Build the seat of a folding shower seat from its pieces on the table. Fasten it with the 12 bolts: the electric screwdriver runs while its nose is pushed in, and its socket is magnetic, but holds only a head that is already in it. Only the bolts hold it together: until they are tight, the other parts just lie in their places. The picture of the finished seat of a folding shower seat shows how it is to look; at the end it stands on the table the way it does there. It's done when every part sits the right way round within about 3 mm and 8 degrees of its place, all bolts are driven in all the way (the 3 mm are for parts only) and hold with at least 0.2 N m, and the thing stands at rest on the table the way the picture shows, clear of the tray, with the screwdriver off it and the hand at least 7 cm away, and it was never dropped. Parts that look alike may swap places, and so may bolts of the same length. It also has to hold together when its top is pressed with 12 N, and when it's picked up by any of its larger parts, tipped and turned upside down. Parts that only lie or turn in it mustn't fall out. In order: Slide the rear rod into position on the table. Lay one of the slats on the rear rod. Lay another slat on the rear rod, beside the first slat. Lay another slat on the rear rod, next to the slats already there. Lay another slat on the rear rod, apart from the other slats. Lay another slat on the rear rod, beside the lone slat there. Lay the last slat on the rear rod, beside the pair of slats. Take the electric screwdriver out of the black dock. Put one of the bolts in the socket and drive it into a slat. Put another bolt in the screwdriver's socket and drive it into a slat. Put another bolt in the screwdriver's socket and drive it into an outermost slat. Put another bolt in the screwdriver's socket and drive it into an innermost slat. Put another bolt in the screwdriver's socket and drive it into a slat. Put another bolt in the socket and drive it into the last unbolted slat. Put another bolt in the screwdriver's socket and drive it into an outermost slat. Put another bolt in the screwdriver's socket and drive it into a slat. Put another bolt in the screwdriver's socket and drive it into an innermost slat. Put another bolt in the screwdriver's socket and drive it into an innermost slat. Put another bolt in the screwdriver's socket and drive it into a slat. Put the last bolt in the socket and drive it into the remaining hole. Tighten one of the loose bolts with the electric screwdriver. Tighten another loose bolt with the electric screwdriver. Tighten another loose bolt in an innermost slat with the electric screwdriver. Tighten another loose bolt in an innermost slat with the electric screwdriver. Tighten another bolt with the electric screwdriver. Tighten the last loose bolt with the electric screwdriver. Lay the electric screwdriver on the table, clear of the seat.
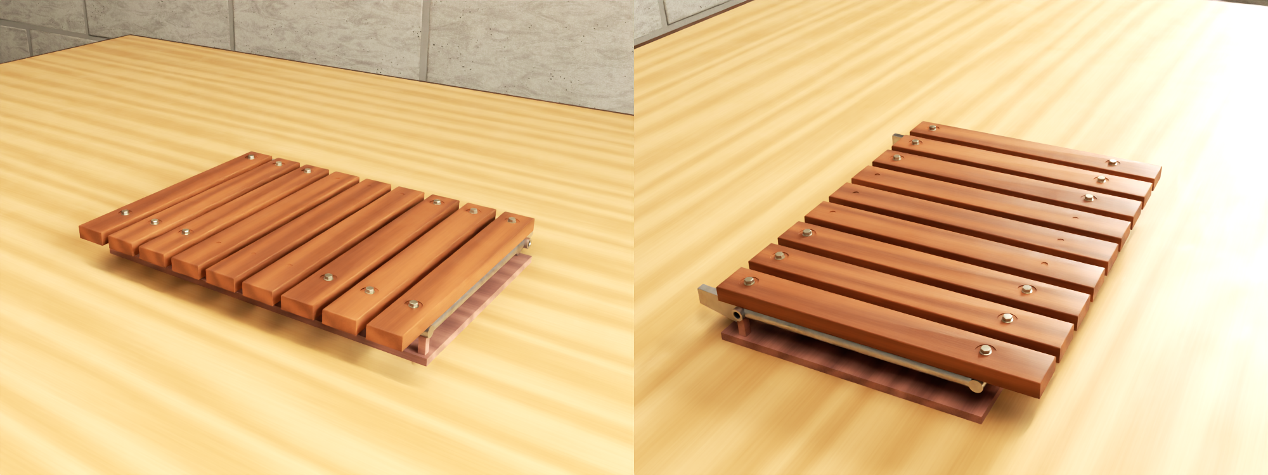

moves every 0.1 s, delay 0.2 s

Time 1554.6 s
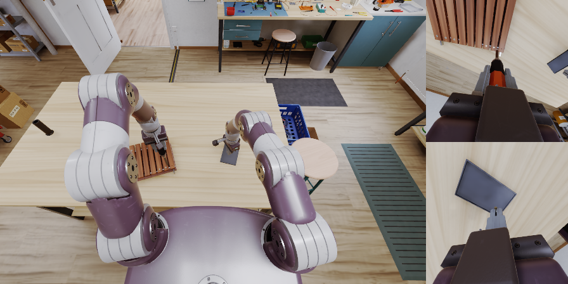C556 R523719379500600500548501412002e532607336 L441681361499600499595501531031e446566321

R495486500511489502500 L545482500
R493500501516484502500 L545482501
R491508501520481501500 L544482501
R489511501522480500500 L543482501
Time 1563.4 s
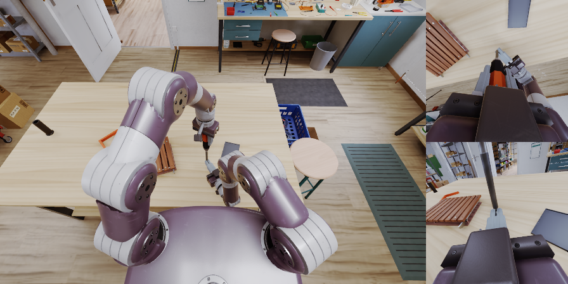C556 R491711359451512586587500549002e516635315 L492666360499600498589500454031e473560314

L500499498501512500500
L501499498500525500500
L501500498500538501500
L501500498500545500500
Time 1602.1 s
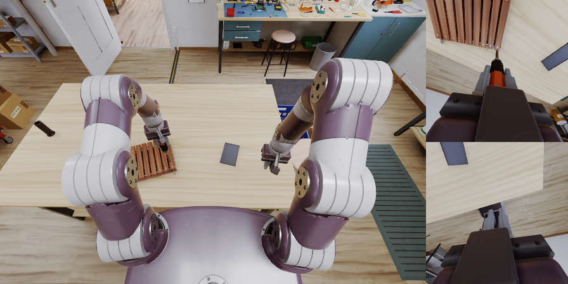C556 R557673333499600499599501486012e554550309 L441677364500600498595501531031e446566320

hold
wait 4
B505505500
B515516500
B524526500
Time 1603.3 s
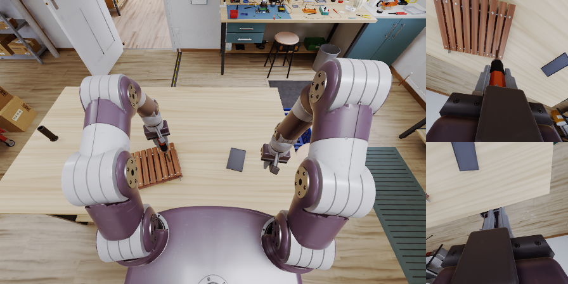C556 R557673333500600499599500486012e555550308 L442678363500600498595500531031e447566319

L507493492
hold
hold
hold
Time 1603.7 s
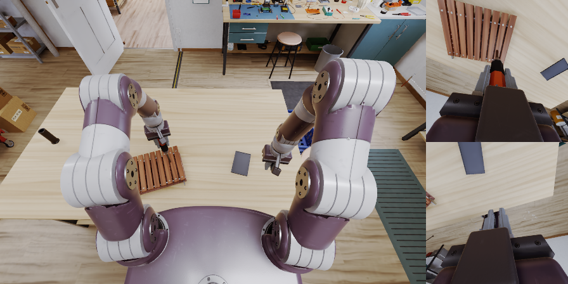C556 R557673333499600500599501486012e554550309 L442676363499600499595501531031e446565320

hold
hold
hold
hold
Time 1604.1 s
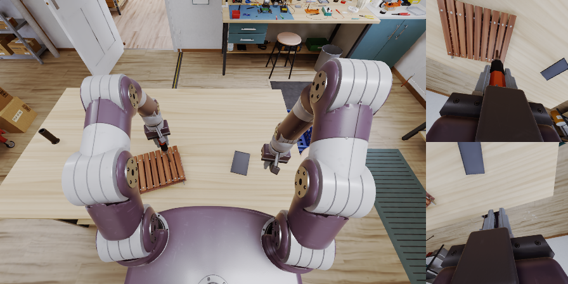C556 R557673333499600499599500486012e555550308 L442677364500600498595501531031e447566319

hold
hold
hold
hold
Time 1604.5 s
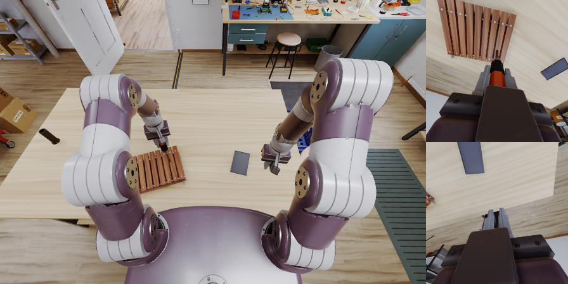C556 R557673333499600499599501486012e554550309 L441677364500600498595501531031e446566320

hold
hold
L500499500
L500500504
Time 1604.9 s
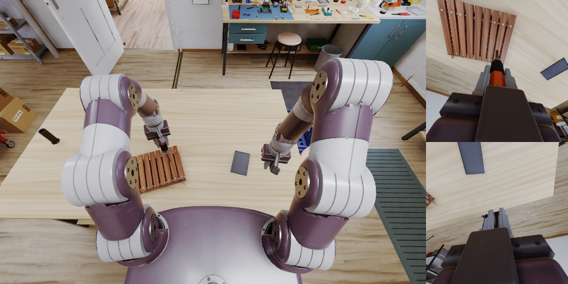C556 R557673333499600499599501486012e554550309 L442677364500600498595501531031e446566320

L501503510
L501505516
L501508521
L502510527
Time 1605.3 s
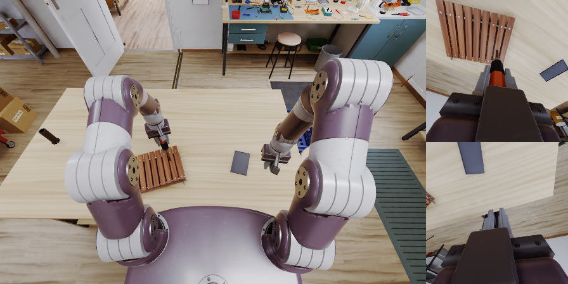C556 R557673333499600499599501486012e554550309 L442679367500600498595501531031e446568322

L503511529
L502510529
L501509527
L501508524
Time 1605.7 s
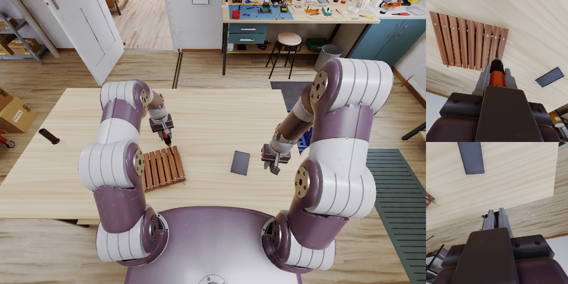C556 R557673333499600499599501486012e554550309 L442685381500600497595501531031e447580331

L501506519
L500503513
L500500507
L501499502501500500500
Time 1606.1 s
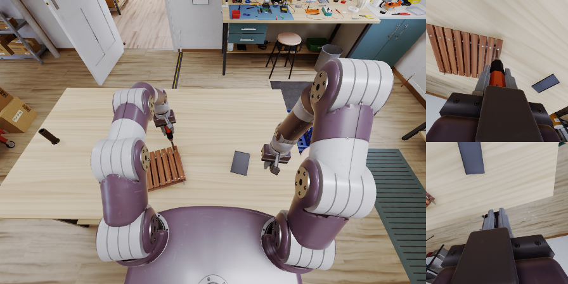C556 R557673333499600499599501486012e554550308 L443688390500600498595501531031e447589335

hold
hold
hold
hold
hold
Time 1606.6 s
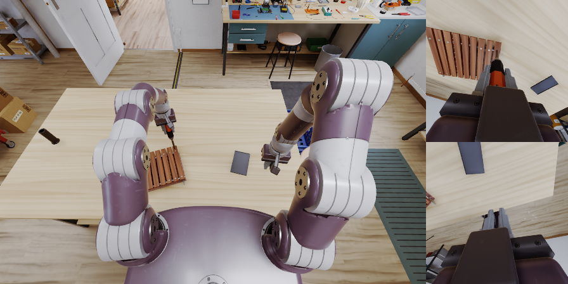C556 R557673333499600499599501486012e554550308 L443688391500600499595501531031e447589335

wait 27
L500499497
L501500496
L501502495
L501503495
L501503496
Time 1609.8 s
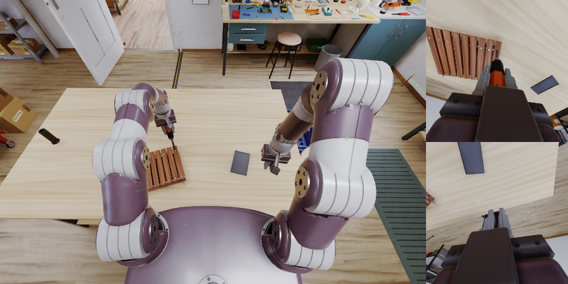C556 R557673333499600499599501486012e554550308 L443689390500600499595501531031e447589335

L501502498
hold
L500499499
L500499499
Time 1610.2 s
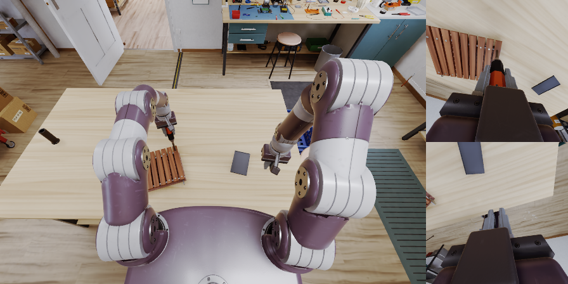C556 R557673333499600499599501486012e554550308 L443691389500600499595501531031e447590335

hold
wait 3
L500498498
L500498497
hold
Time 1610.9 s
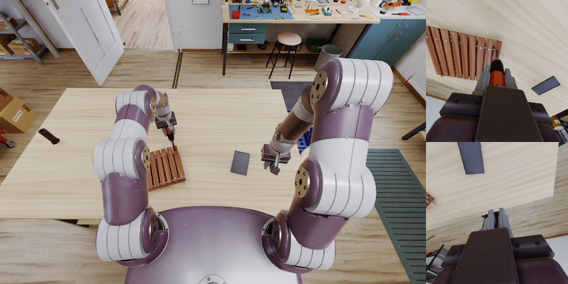C556 R557673333499600499599501486012e554550308 L443692389500600499595501531031e447590335

L501498499
L502498500
hold
L500498500
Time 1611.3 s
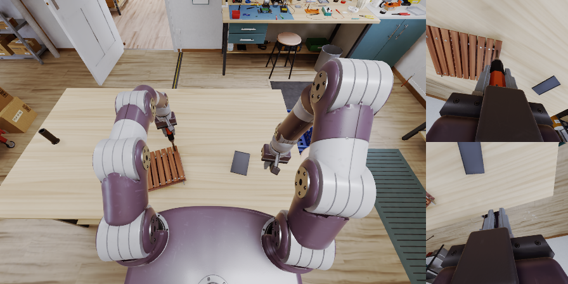C556 R557673333499600499599501486012e554550309 L444692389500600499595501531031e447590335

L500499500500500499500
L500500499
hold
L500501498
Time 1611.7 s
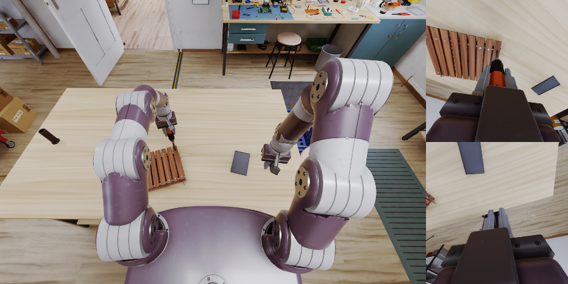C556 R557673333499600499599501486012e554550309 L444692390500600499595500531031e447591336

L500502498
hold
L499502498
hold
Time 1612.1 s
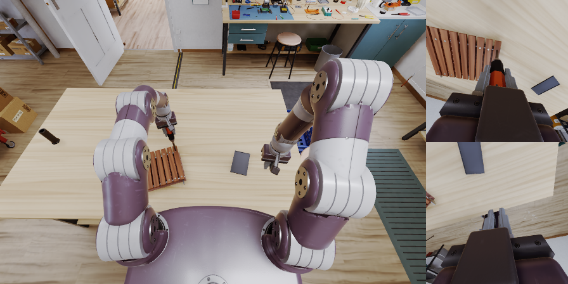C556 R557673333499600499599501486012e554550309 L444692390500600499595500531031e447591336

L500502498
L500502498
hold
L499502498
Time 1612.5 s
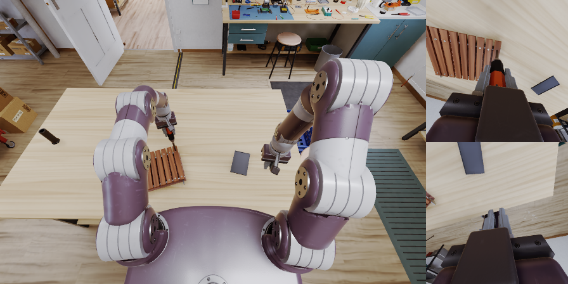C556 R557673333499600499599501486012e554550309 L443692390500600499595500531031e447591336

hold
L500502499
hold
L500502499
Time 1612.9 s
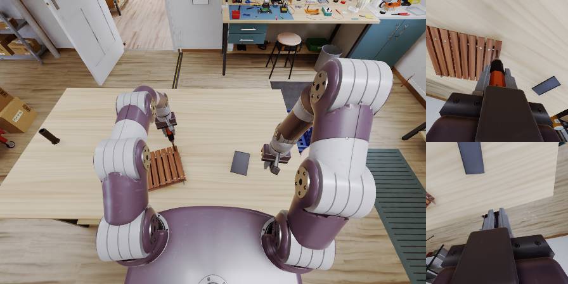C556 R557673333499600499599501486012e554550309 L443692390500600498595500531031e447591336

hold
L500502499
L501502499
L501502499
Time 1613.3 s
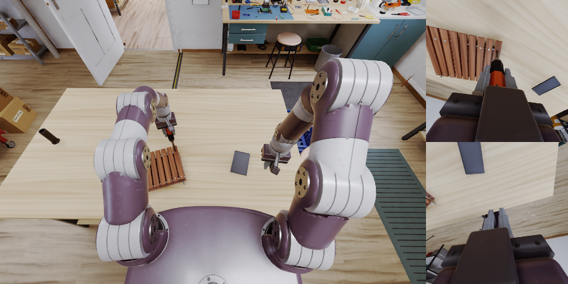C556 R557673333499600499599501486012e554550309 L443693390500600498595500531031e447591336

L501503499
hold
hold
hold
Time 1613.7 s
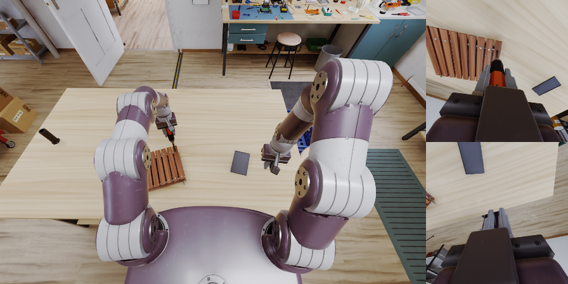C556 R557673333499600499599501486012e554550309 L443693390500600498595501531031e447592336

L501503499
hold
hold
L500503499
